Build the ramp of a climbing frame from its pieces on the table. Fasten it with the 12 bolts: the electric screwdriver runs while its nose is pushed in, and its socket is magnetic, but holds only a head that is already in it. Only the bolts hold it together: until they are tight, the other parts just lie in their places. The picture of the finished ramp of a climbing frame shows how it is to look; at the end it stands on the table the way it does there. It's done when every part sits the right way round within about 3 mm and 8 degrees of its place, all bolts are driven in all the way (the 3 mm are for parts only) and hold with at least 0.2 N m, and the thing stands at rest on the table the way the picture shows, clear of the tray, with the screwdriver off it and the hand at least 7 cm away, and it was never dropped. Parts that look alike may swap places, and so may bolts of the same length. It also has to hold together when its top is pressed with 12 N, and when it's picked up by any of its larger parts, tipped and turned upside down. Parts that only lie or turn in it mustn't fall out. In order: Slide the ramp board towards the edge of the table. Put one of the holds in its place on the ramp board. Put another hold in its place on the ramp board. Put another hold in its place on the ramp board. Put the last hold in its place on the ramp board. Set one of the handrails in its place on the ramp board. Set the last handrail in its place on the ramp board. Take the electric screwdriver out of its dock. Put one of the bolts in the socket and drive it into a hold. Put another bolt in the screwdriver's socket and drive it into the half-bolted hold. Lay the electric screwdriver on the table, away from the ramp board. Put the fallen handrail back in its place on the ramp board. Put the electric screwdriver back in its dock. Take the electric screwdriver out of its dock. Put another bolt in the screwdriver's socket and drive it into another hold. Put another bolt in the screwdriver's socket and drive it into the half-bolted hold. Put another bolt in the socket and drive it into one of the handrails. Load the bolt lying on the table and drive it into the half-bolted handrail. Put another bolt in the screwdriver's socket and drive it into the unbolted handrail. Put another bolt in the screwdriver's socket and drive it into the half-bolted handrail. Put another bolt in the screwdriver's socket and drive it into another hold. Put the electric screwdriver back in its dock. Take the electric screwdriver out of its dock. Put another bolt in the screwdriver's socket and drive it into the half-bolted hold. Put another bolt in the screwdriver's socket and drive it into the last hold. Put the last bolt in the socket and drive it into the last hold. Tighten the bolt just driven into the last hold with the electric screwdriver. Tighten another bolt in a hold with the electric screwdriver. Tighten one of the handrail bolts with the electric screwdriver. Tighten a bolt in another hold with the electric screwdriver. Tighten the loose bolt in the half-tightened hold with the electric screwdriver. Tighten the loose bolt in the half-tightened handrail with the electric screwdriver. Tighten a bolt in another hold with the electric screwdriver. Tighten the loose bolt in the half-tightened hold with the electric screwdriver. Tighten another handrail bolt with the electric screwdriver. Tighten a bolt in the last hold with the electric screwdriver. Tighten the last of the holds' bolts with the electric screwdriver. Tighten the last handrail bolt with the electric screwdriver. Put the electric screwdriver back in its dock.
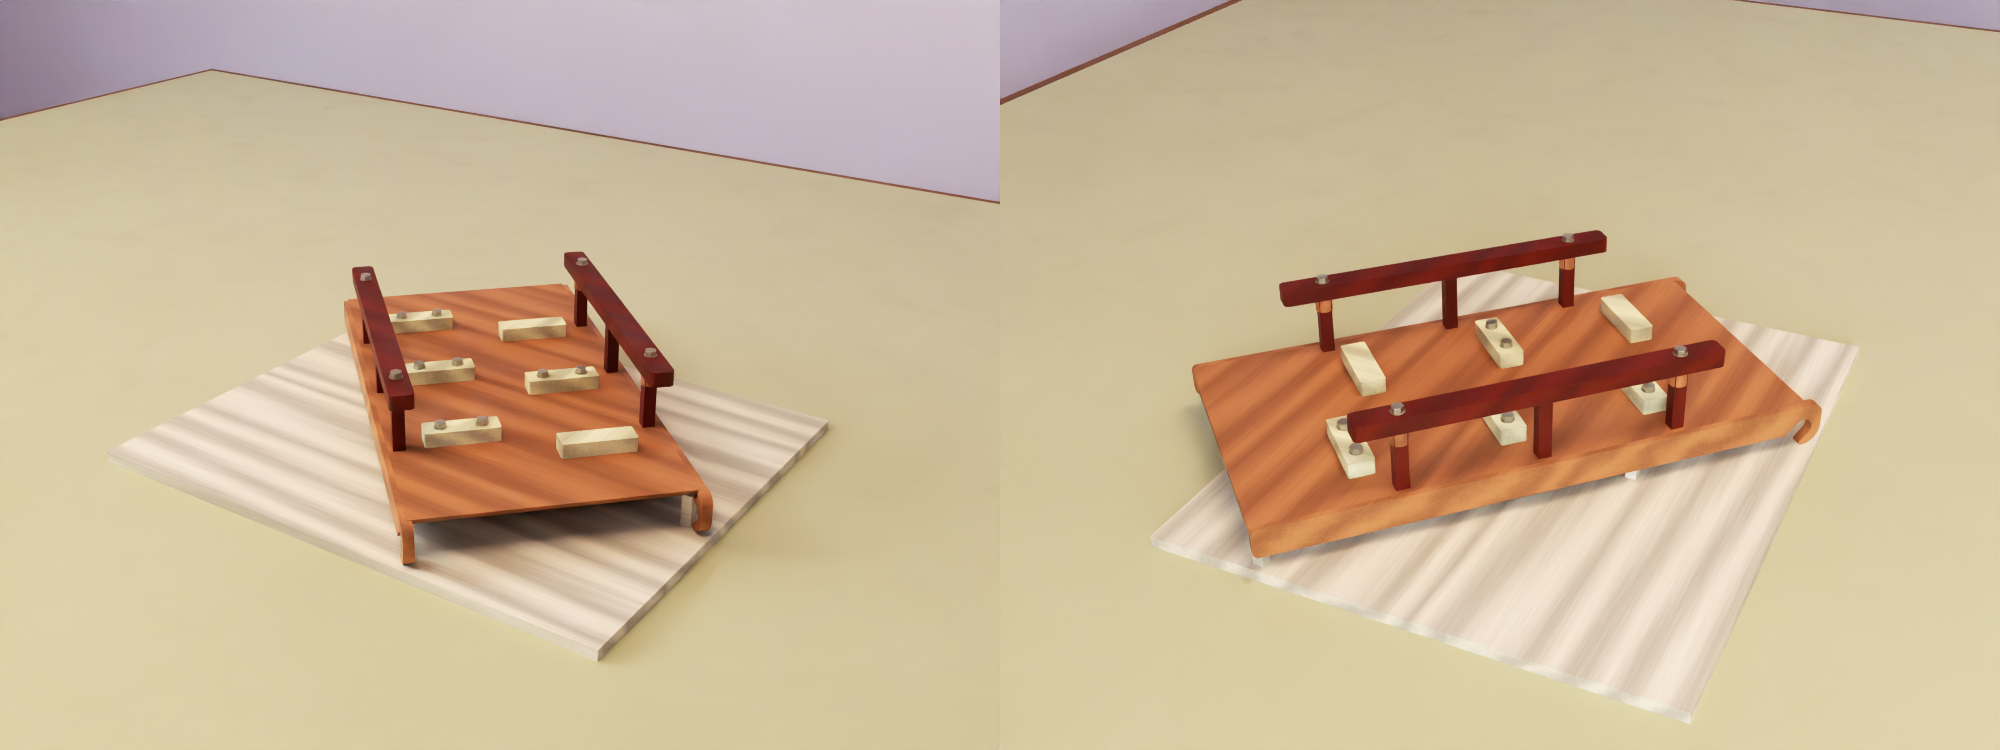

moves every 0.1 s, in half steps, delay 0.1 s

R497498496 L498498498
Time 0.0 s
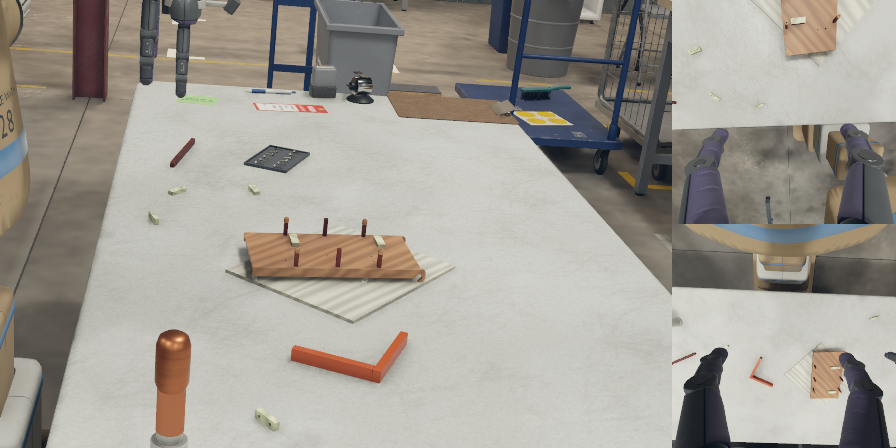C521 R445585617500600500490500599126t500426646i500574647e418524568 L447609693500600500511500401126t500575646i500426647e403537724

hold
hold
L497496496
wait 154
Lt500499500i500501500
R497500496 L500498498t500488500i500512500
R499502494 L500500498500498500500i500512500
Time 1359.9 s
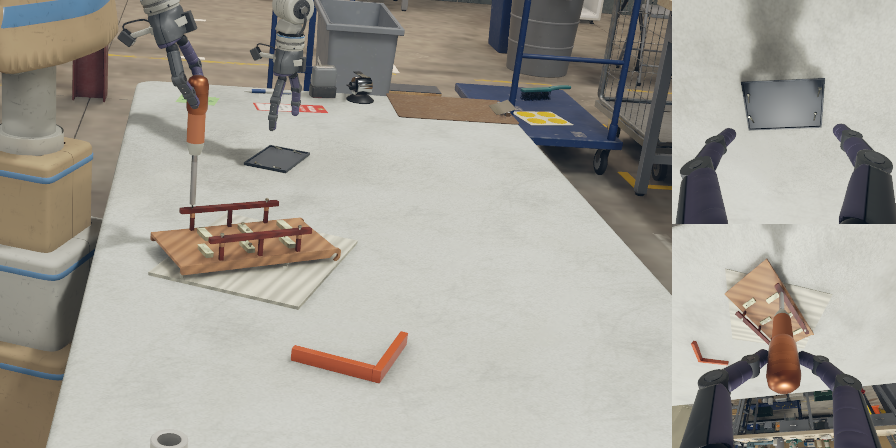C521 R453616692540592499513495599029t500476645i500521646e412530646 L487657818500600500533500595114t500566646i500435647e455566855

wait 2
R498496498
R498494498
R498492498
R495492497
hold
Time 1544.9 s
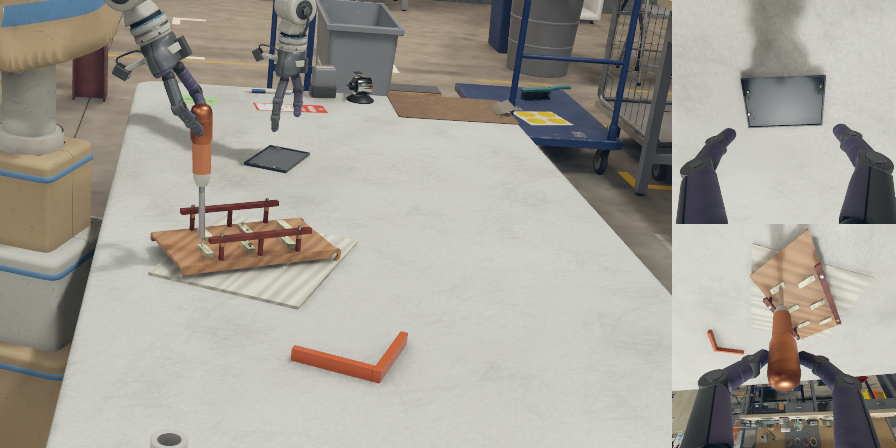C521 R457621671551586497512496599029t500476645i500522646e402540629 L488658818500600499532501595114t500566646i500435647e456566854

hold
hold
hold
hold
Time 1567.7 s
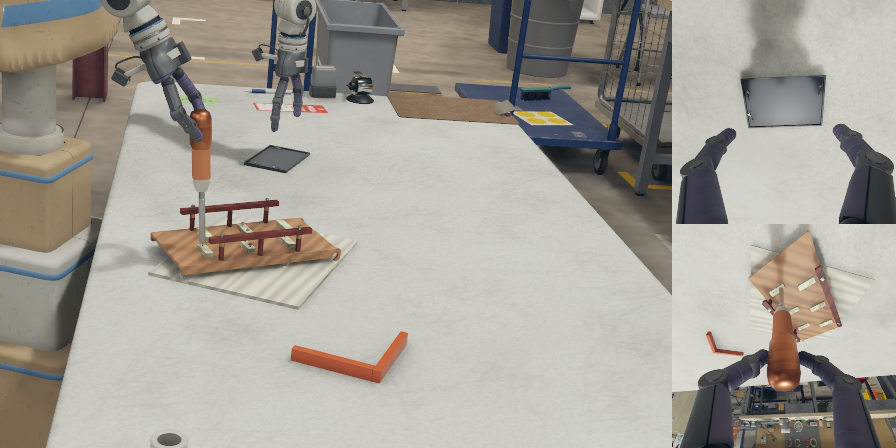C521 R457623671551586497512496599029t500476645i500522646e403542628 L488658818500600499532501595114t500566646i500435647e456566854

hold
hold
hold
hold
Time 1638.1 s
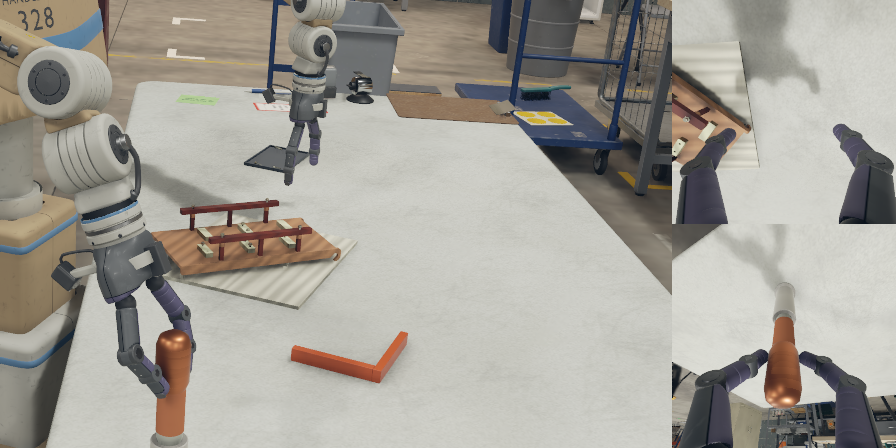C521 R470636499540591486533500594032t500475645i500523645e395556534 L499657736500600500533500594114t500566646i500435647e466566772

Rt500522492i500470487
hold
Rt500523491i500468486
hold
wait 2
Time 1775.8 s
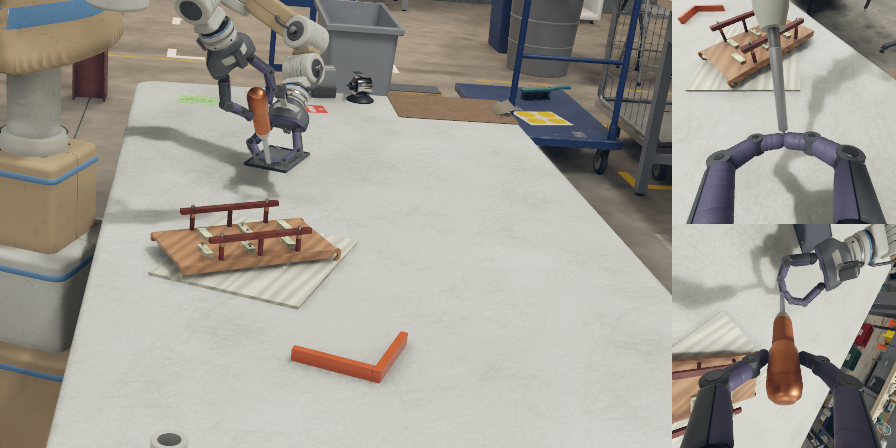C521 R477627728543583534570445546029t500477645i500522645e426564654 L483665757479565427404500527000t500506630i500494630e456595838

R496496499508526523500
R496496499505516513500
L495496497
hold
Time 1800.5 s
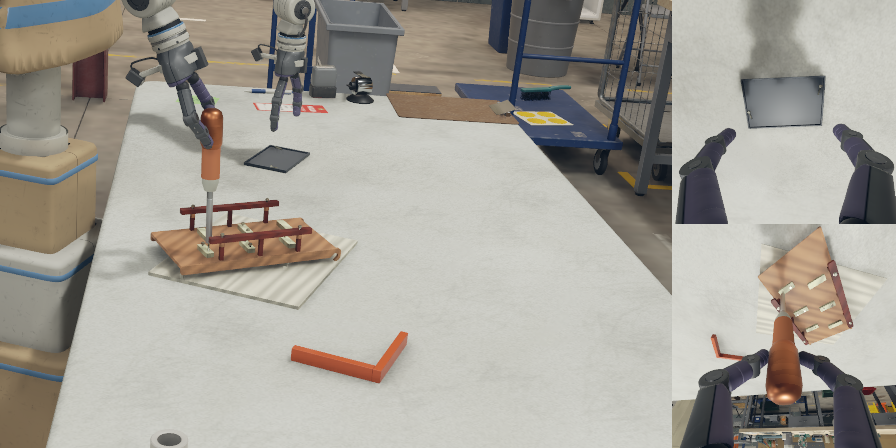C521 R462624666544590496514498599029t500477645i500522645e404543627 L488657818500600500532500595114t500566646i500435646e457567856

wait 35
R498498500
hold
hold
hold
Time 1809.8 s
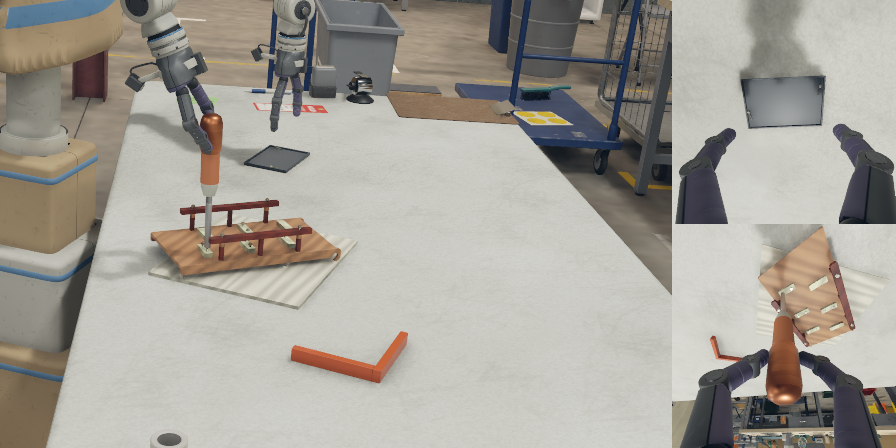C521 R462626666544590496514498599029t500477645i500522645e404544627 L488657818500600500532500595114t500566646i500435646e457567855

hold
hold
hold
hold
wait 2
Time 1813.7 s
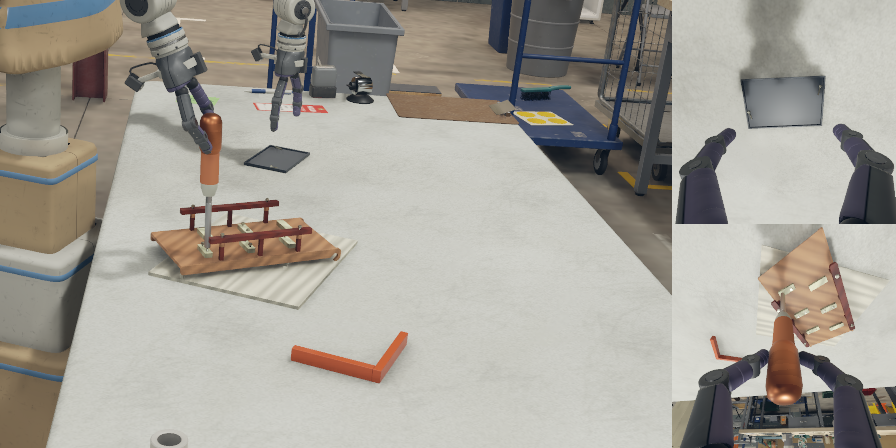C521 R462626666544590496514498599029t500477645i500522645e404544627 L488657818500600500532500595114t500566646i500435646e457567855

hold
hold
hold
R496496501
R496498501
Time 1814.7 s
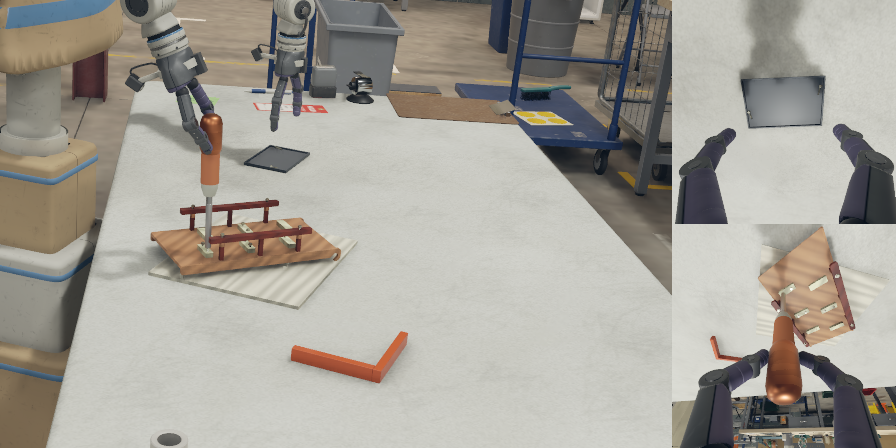C521 R462626666544590496514498599029t500477645i500522645e404544627 L488657818500600500532500595114t500566646i500435646e457567856

hold
hold
hold
hold
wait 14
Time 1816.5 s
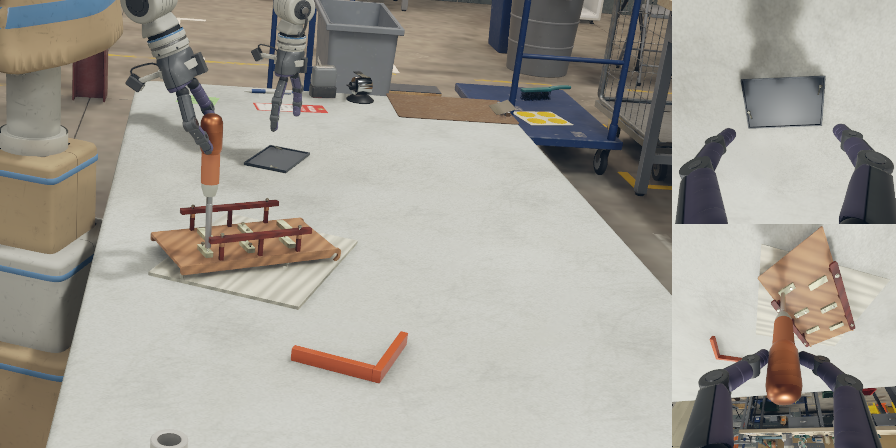C521 R462626666544590496514498599029t500477645i500522645e405544627 L488657818500600500532500595114t500566646i500435646e457567856

hold
hold
hold
hold
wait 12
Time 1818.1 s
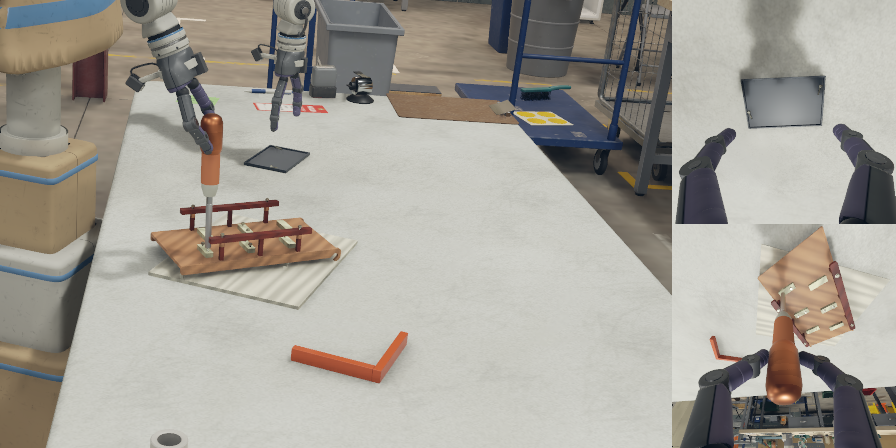C521 R462626666544590496514498599029t500477645i500522645e405544627 L488657818500600500532500595114t500566646i500435646e457567856

hold
hold
hold
hold
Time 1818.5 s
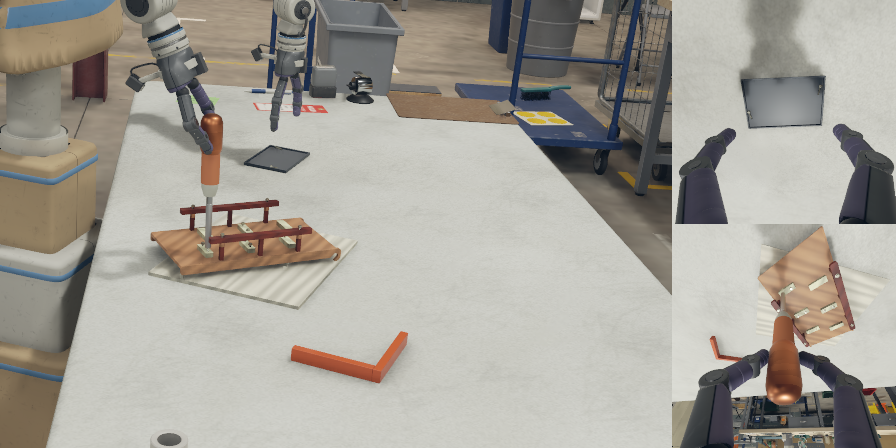C521 R462626666544590496514498599029t500477645i500522645e405544627 L488657818500600500532500595114t500566646i500435646e457567856

R496498501
hold
hold
hold
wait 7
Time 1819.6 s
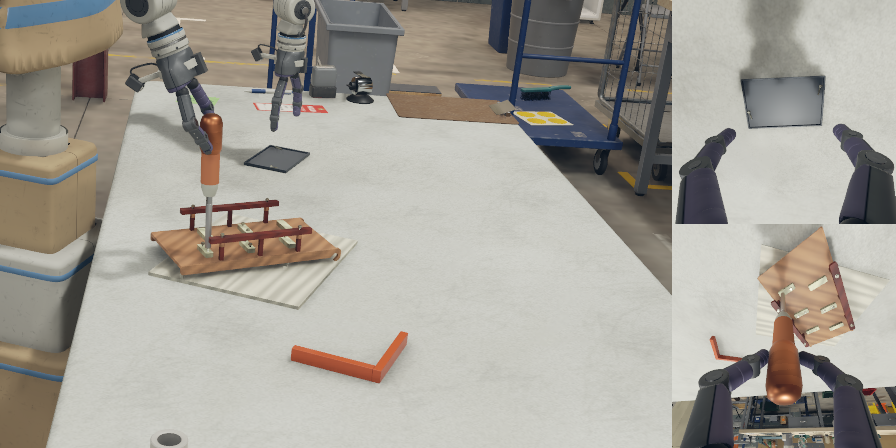C521 R462626666544590496514498599029t500477645i500522645e405544627 L488657818500600500532500595114t500566646i500435646e457567855

hold
hold
hold
hold
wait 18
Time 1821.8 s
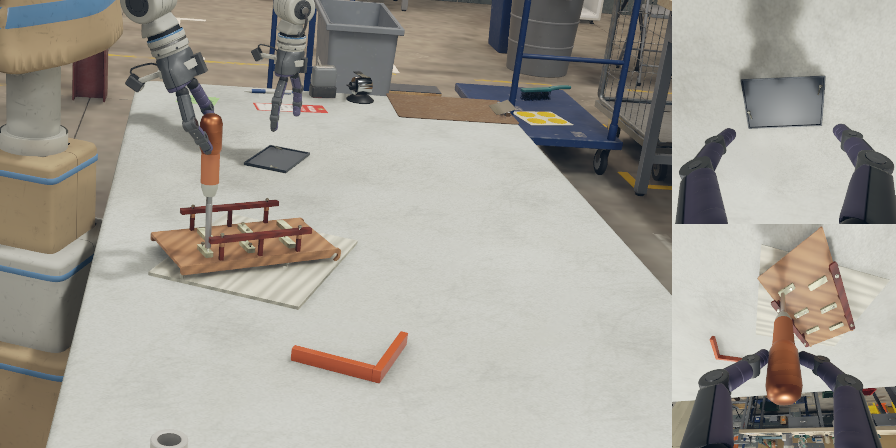C521 R462626666544590496514498599029t500477645i500522645e405544627 L488657818500600500532500595114t500566646i500435646e457567855

hold
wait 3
R498502498
R498506498
R498508498
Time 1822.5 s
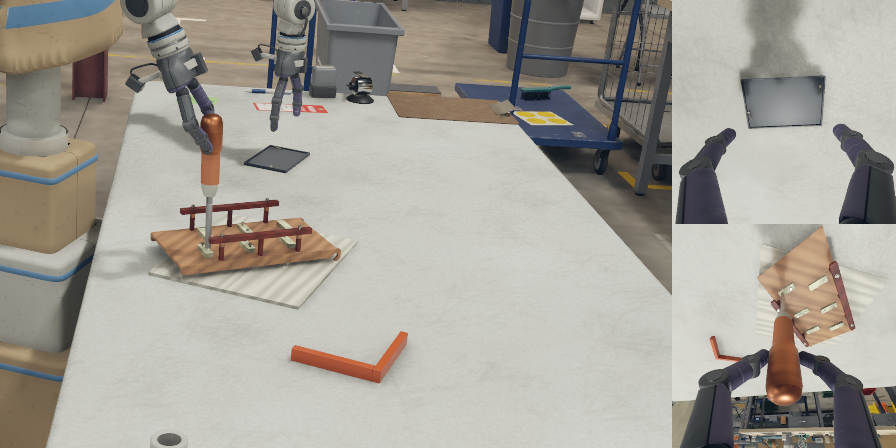C521 R462627666544590496514498599029t500477645i500522645e405544627 L488657818500600500532500595114t500566646i500435646e457567855

hold
R498506498
hold
Ri500468485
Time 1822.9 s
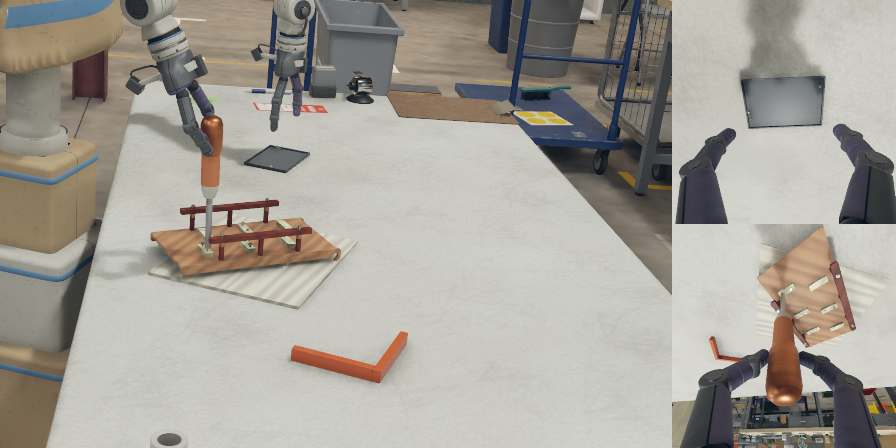C521 R462627666544590496514498599029t500477645i500522645e405545627 L488657818500600500532500595114t500566646i500435646e457567855

R496504501 L498496498
hold
R498504498
hold
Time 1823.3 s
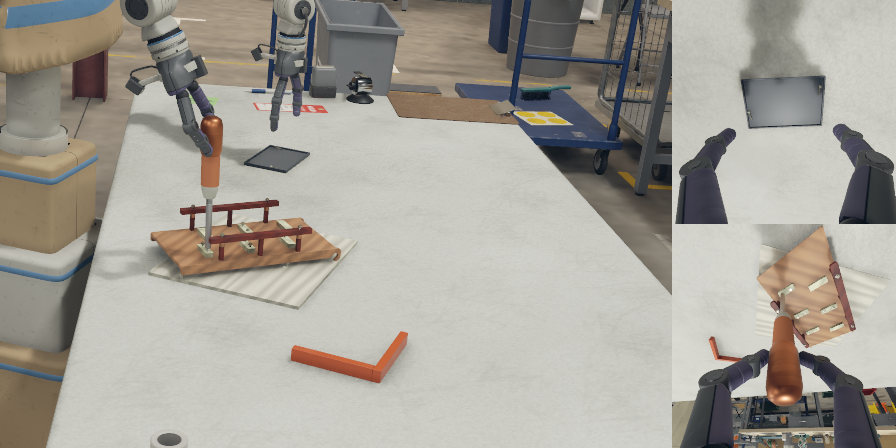C521 R462627666544590496514498599029t500477645i500522645e405545627 L488657818500600500532500595114t500566646i500435646e457567855

hold
R496504499
hold
hold
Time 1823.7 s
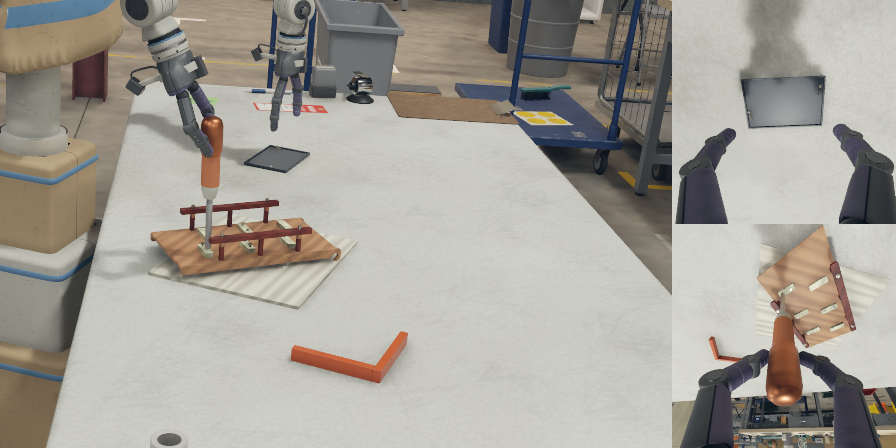C521 R462628666544590496514498599029t500477645i500522645e405545627 L488657818500600500532500595114t500566646i500435646e457567855

hold
hold
hold
hold
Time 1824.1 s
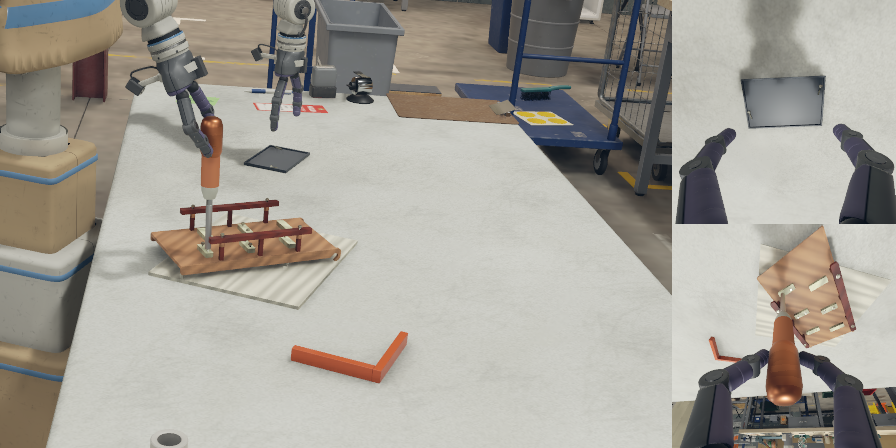C521 R462628666544590496514498599029t500477645i500522645e405545627 L488657818500600500532500595114t500566646i500435646e457567855

R498504498
hold
hold
R498498498
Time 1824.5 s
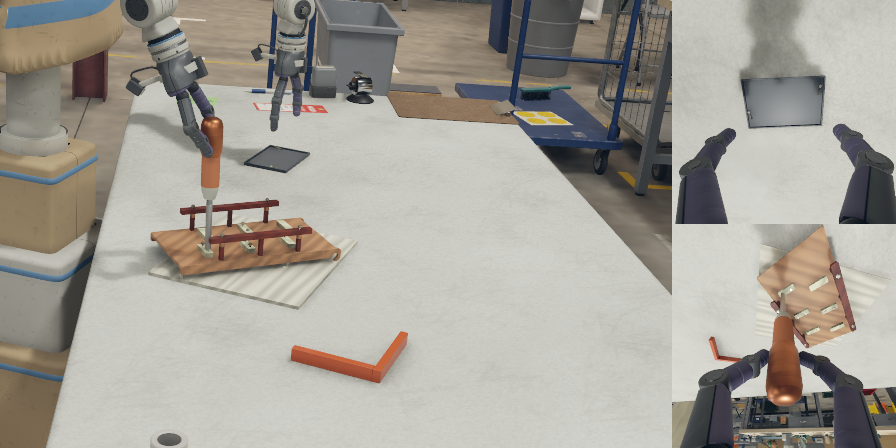C521 R462628666544590496514498599029t500477645i500522645e405545627 L488657818500600500532500595114t500566646i500435646e457567855

R498494498
hold
hold
hold
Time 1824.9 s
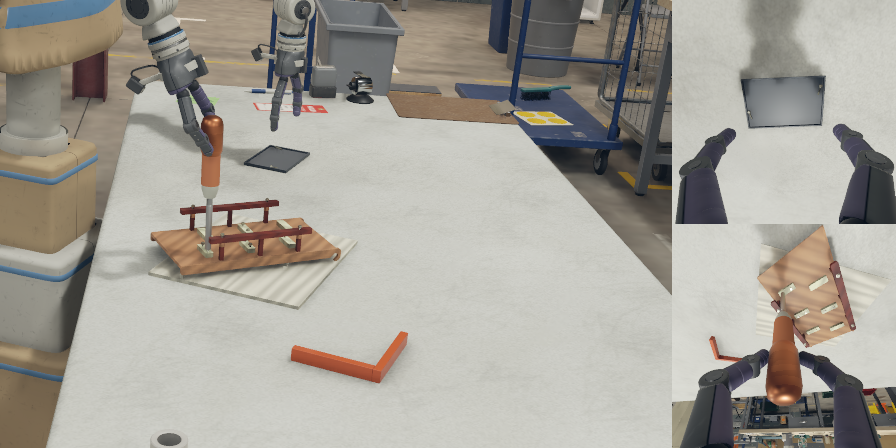C521 R462627666544590496514498599029t500477645i500522645e405545627 L488657818500600500532500595114t500566646i500435646e457567855

hold
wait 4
R496496499
R496474499
R496450499t500523491e493466505
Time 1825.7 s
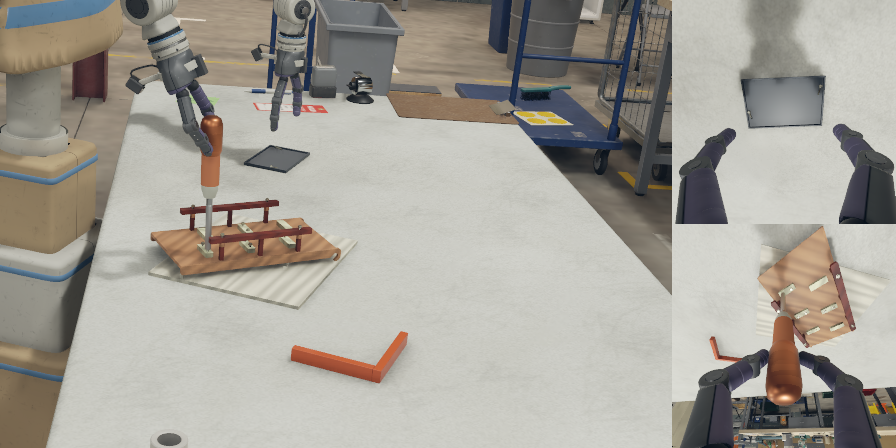C521 R462627666543590496514498599029t500477645i500522645e405545627 L488657818500600500532500595114t500566646i500435646e457567855

R498452500
hold
R498494500
hold
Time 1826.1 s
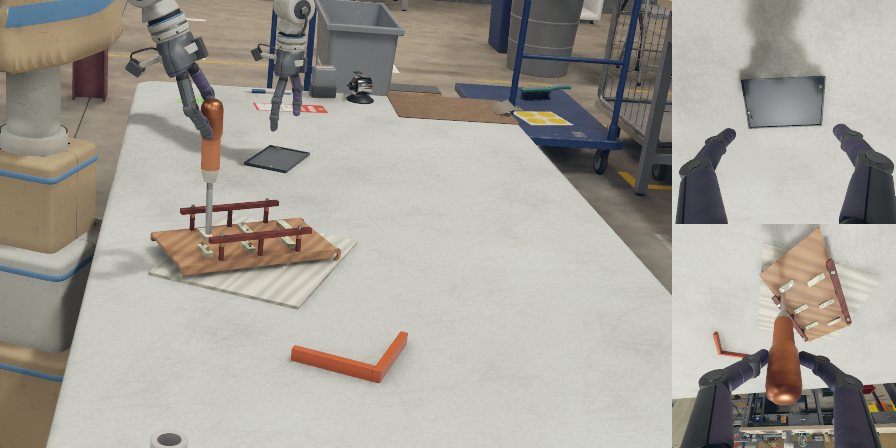C521 R462620666544590496514498599029t500477645i500522645e403540627 L488657818500600500532500595114t500566646i500435646e457567855

hold
hold
hold
hold
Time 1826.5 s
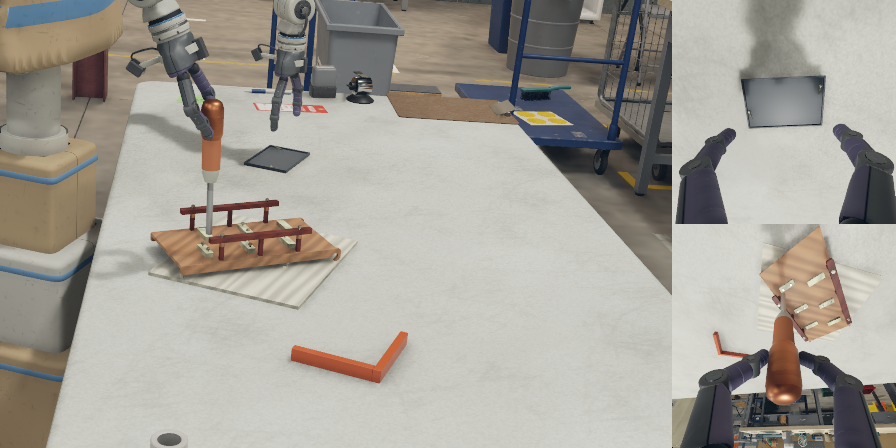C521 R462620666544590496514498599029t500477645i500522645e403540627 L488657818500600500532500595114t500566646i500435646e457567855

hold
hold
hold
hold
hold
hold
hold
hold
hold
hold
hold
hold
hold
hold
hold
hold
hold
hold
hold
hold
hold
hold
hold
hold
hold
hold
hold
hold
hold
hold
hold
hold
hold
hold
hold
hold
hold
hold
hold
hold
hold
hold
hold
hold
hold
hold
hold
hold
hold
hold
hold
hold
hold
hold
hold
hold
Rt500523490
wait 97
Lt500488500i500511500
L498498498498498500500t500486500i500512500
L498500498496492501500i500512500
L495506497493482503500t500495500i500512500
L495510493487472507500t500497500i500512497
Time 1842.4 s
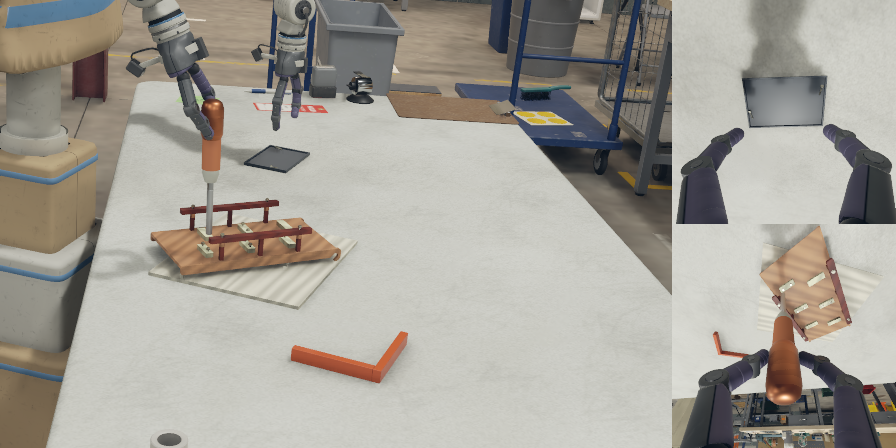C521 R462620666544590496514498599029t500477645i500522645e403540627 L488658818500600499530501595090t500553646i500446647e457567856

L494512489483464509500t500497500i500512493
L496512489480460510500t500494500i500514486
L495514487480458512500t500492497i500512487
L493514487480458514500t500491493i500511491e495512505
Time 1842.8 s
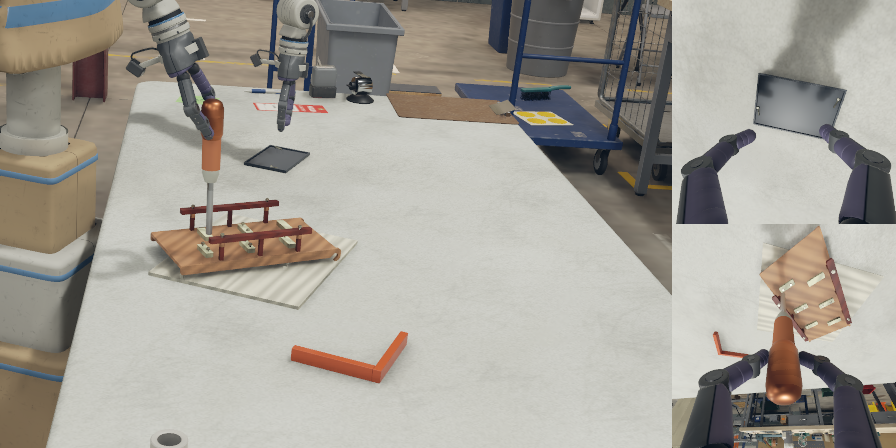C521 R462620666544590496514498599029t500477645i500522645e403540627 L487661816496599488506513599069t500549646i500463639e455570858

L493514487481458516500t500491491i500510497
L494512489481458518500t500488487i500511499
L494514489481458520500t500489490i500507499
L493514487482458522500t500492494i500505500
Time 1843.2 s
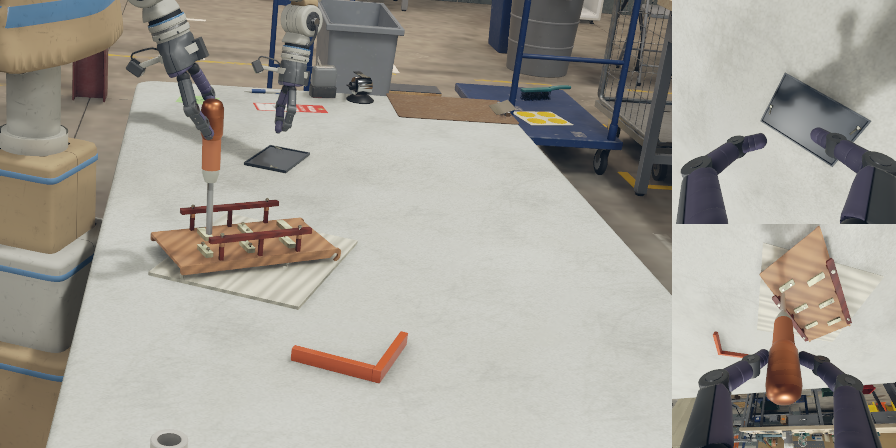C521 R462620666544590496514498599029t500477645i500522645e403540627 L486664813490596472475524594042t500535636i500476631e453573859

L493514487482460524500t500495498i500504500
L495514487484462523500t500496500
L493514487484462525500t500495500
L493514487485462527500t500493500
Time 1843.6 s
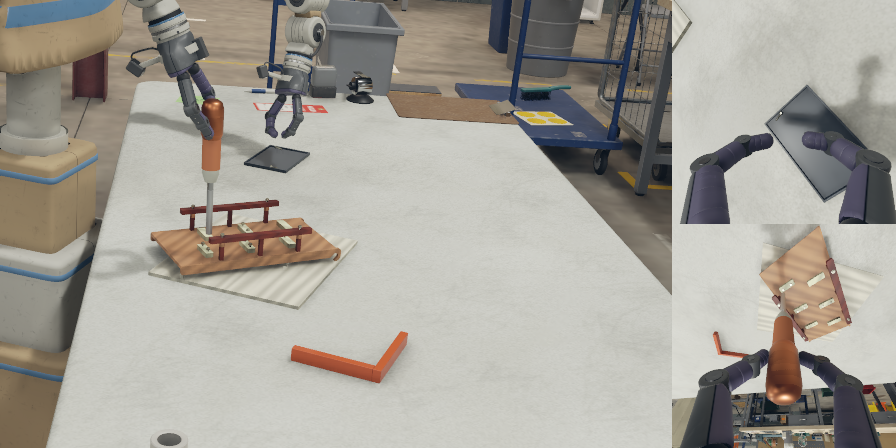C521 R462620666544590496514498599029t500477645i500522645e403540627 L485668810485589458445528579028t500526630i500482631e452578859

L491514487485462529500
L491514485485464529500t500496500
L493516485486466531500t500501500i500501500
L493516487486466533500t500499498i500506497
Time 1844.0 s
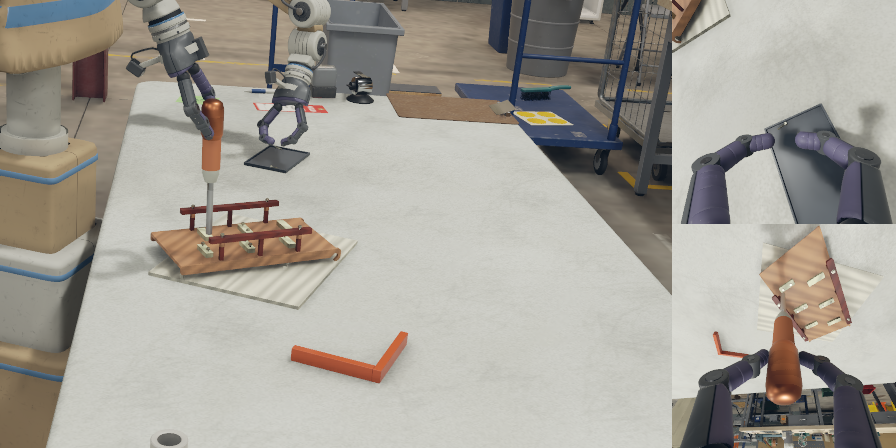C521 R462620666544590496514498599029t500477645i500522645e403540627 L484670807481582446424522561021t500520630i500483631e452583856

L493516487488468533500t500495497i500510495e515528459
L494518489491474528500t500493497i500510495
L494522491492480522500t500499502i500495503
L494522491494488513500i500492504
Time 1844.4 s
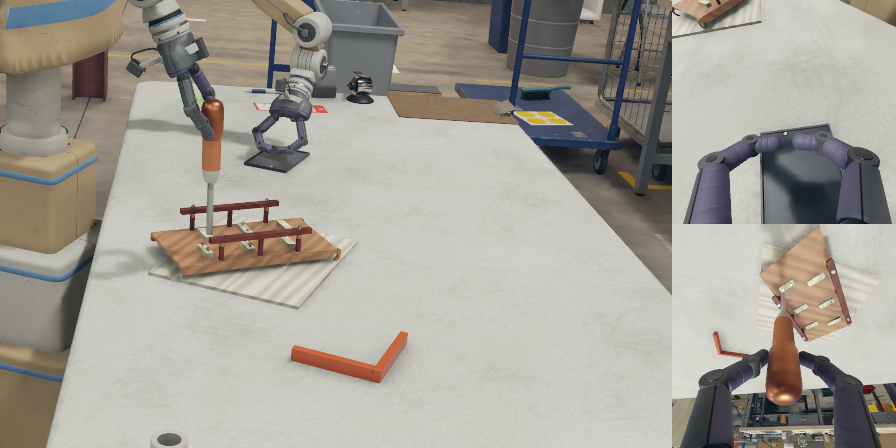C521 R462620666544590496514498599029t500477645i500522645e403540627 L483675804477570433407505538008t500515627i500491626e455589848

L494524489
L494520489
L495514493
L495508497
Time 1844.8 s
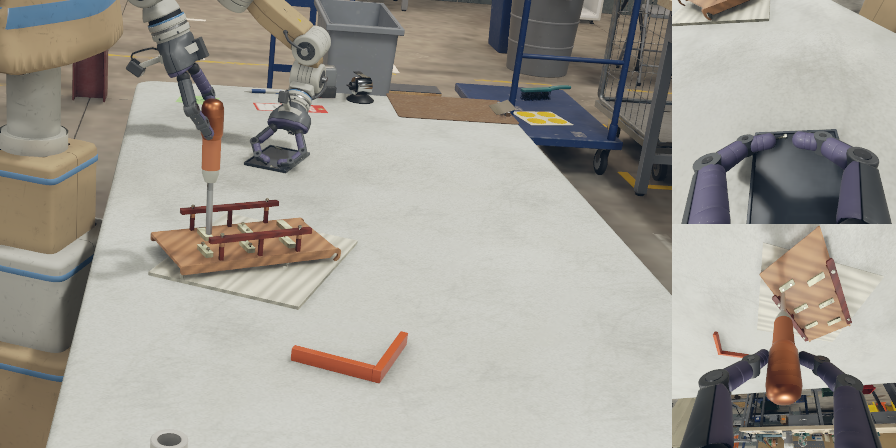C521 R462620666544590496514498599029t500477645i500522645e403540627 L483680802476567430405500533017t500517630i500484630e456594840

L495504497
hold
Li500499501
Lt500498500i500501500
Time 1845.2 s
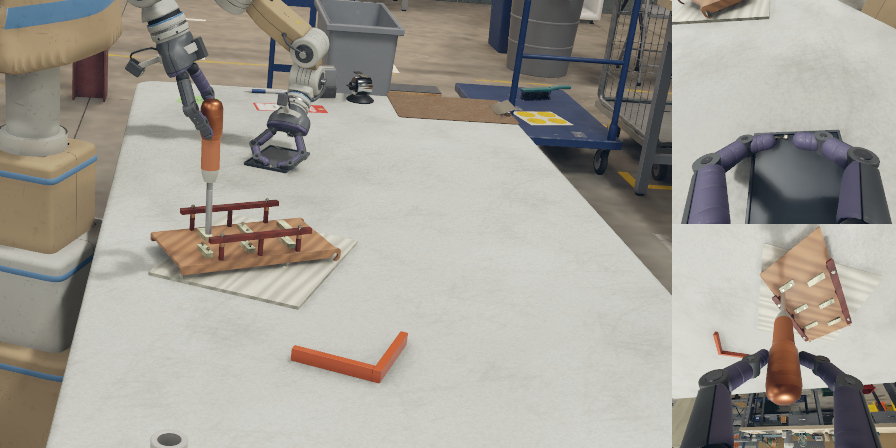C521 R462620665544590496514498599029t500477645i500522645e403540627 L483681801476567430405500532017t500517630i500484630e456594840

Lt500495498i500506497
Lt500492496i500511495
Lt500492496i500512494
Lt500494498i500509497
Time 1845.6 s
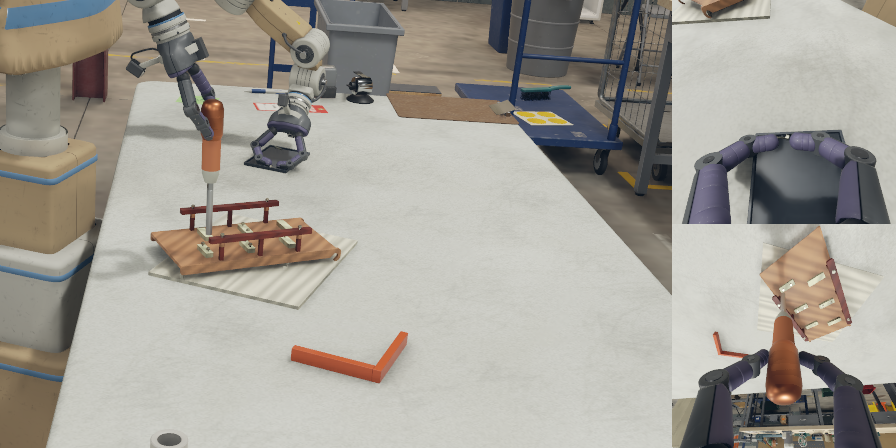C521 R462620665544590496514498599029t500477645i500522645e403540627 L483681801476567430405501533007t500513628i500489627e456595839

Lt500496500i500506499
L496496499500500500500t500496500i500506500
Lt500496499i500507499
Lt500495499i500508498
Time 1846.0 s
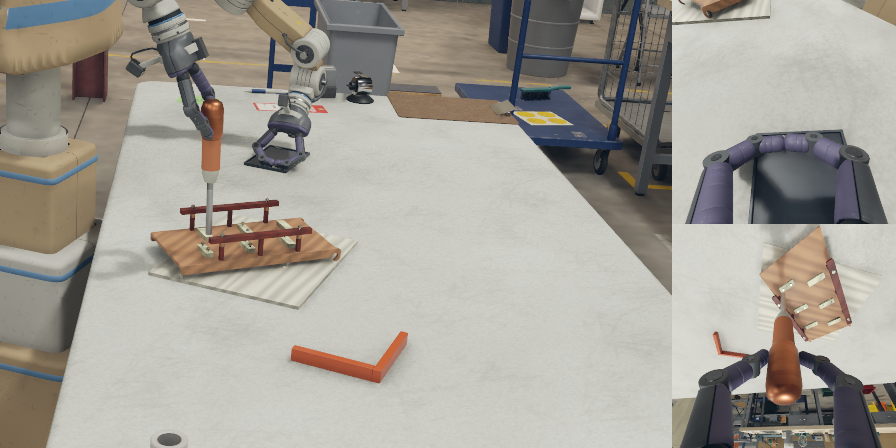C521 R462620665544590496514498599029t500477645i500522645e403540627 L483681801477567430405501533000t500507627i500494626e456595840

L494498499t500494498i500508497
Lt500493497
hold
Lt500497499i500503499
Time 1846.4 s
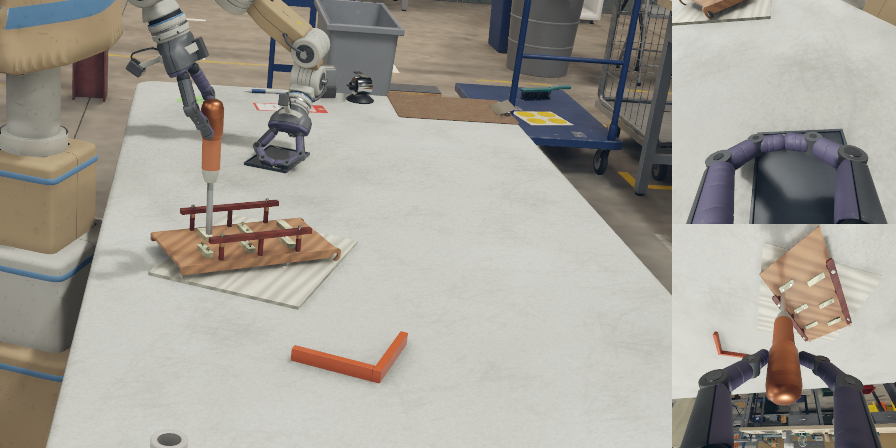C521 R462620666544590496514498599029t500477645i500522645e403540627 L484681801477567430405501533000t500507628i500495627e456594840

Lt500501502i500498503
Lt500502502i500497503
L491500496t500504501i500494503
L487500496500500502500t500498501i500500503
Lt500498499i500501501
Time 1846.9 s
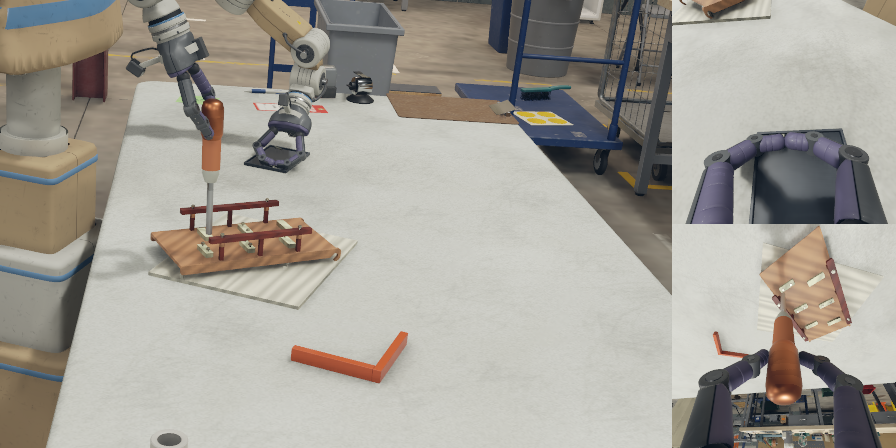C521 R462620666544590496514498599029t500477645i500522645e403540627 L484681801477567430405501532000t500509629i500494628e456594840

Lt500495497i500506498
L491502494t500493495i500510495
Lt500493495i500510495
Lt500493496
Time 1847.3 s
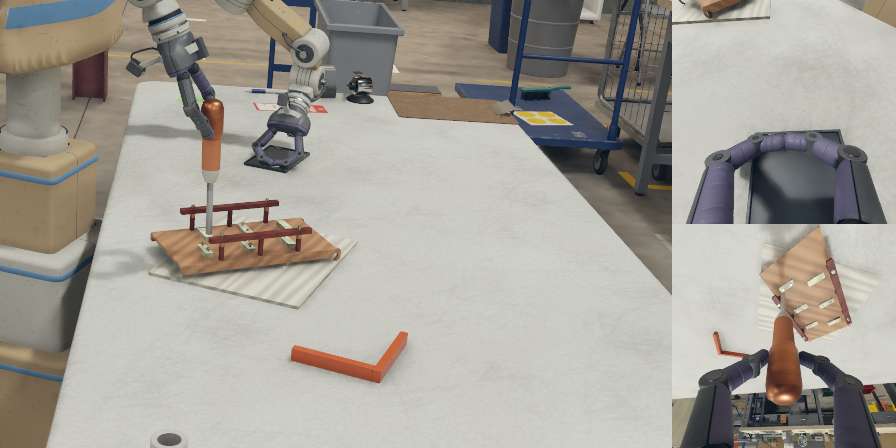C521 R462620666544590496514498599029t500477645i500522645e403540627 L483681801477567430405501532000t500507629i500495627e456594840

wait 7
L493500497
L494500499
L494498503
L498498509
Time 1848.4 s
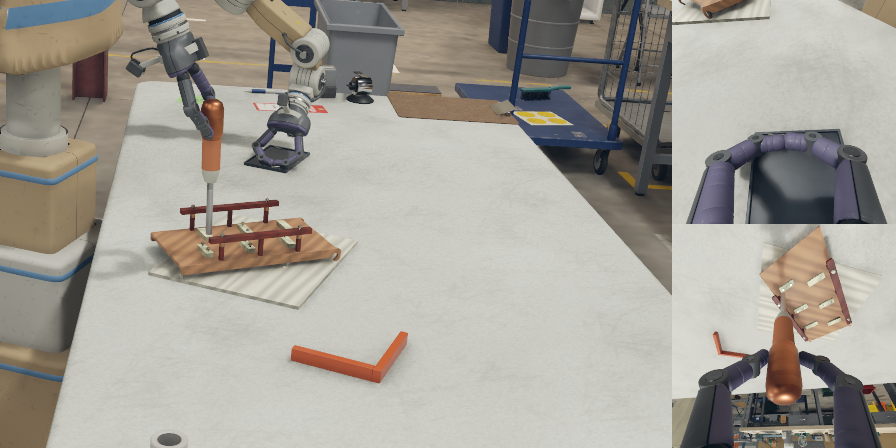C521 R462620666544590496514498599029t500477645i500522645e403540627 L483681802476567430405501532000t500507629i500495627e456595840

L501498516t500493496i500510495
L502498522
L505498526502498500500
L505498526i500510494
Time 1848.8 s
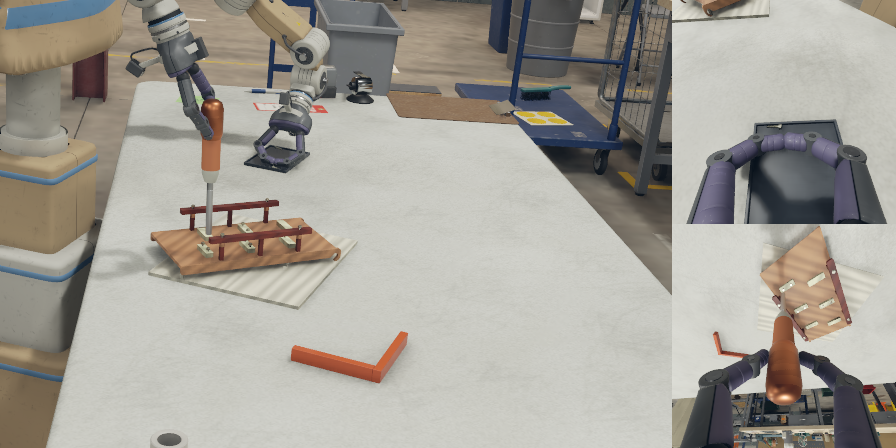C521 R462620665544590496514498599029t500477645i500522645e403540627 L484681805476567430405500532000t500506629i500495628e456595839

L502498522t500492496
L501498514
Lt500495497i500507496
L496498503t500502499i500499499
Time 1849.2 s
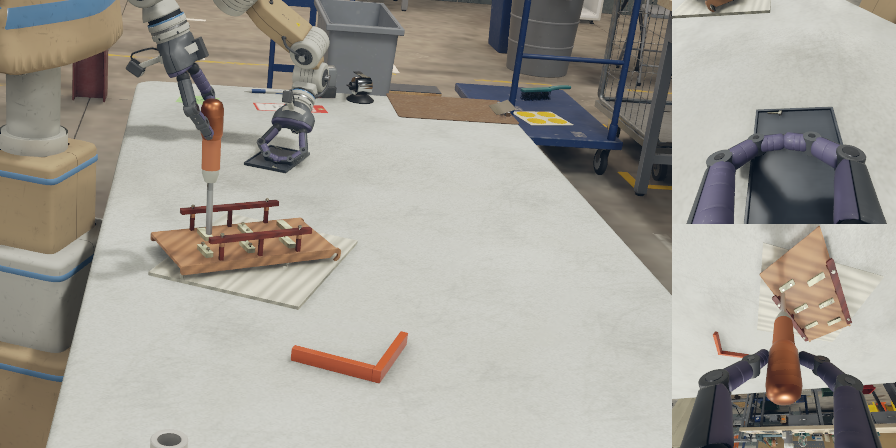C521 R462620665544590496514498599029t500477645i500522645e403540627 L485681809477567430405501532000t500506629i500495628e456595838

Lt500507501i500493502
Ri500468486 Lt500508501i500491502
Li500490503
Lt500504501i500490503
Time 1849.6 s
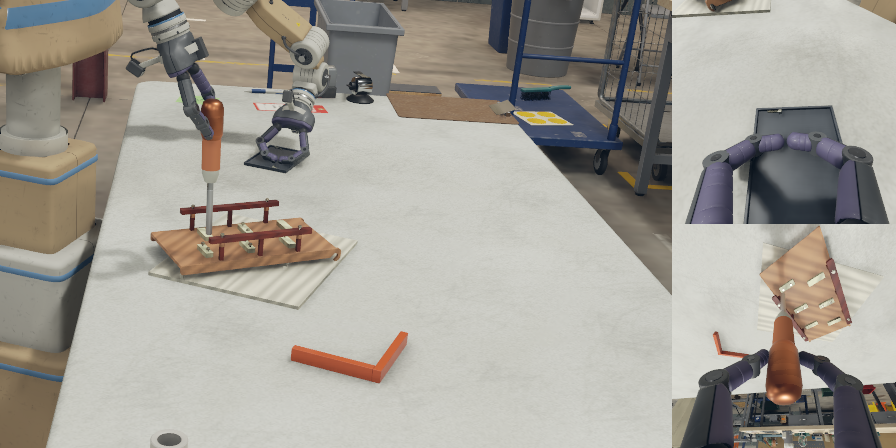C521 R462620665544590496514498599029t500477645i500522645e403540627 L485681809477567430405501532002t500511629i500493628e456595838

Ri500468485 Lt500503502i500492503
Lt500506502i500491502
Lt500506502i500491502
Ri500467485 Lt500506502
